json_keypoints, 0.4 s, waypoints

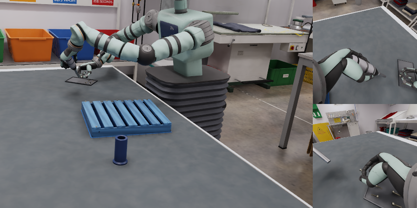R 535 -154 42, 43 64 -63, 81 -58 -4, 0, tips 14 34 90, 16 44 91, 6 37 57. L 627 -11 159, -44 -55 -71, -87 8 48, 26, tips 12 -18 104, 20 -56 105, 6 -57 105. Base. Camera 1028 1535 567, -46 -82 -35, -88 46 9
{"right": {"points": [483.2, -231.8, 117.7, 526.8, -148.6, 42.3, 543.0, -160.3, 41.4], "thumb": [14.4, 34.2, 89.8], "index": [15.8, 44.2, 91.4], "middle": [5.8, 37.2, 57.4]}, "left": {"points": [679.9, 55.8, 244.2, 607.4, -8.9, 170.3, 647.5, -12.6, 148.4], "thumb": [12.4, -17.9, 104.2], "index": [19.8, -56.0, 105.5], "middle": [5.6, -56.8, 105.0]}, "base": [0.0, 0.0, 0.000]}

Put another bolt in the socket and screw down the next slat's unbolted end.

{"right": {"points": [482.5, -229.7, 109.4, 530.8, -141.1, 43.8, 546.9, -152.8, 42.8], "thumb": [14.7, 34.9, 88.9], "index": [15.9, 43.4, 90.9], "middle": [5.8, 37.3, 57.4]}, "left": {"points": [669.6, 17.0, 225.8, 601.9, -53.7, 154.7, 627.4, -53.8, 137.2], "thumb": [15.1, -42.9, 96.3], "index": [17.6, -41.7, 101.3], "middle": [5.2, -44.8, 100.0]}, "base": [0.0, -0.1, 0.000]}
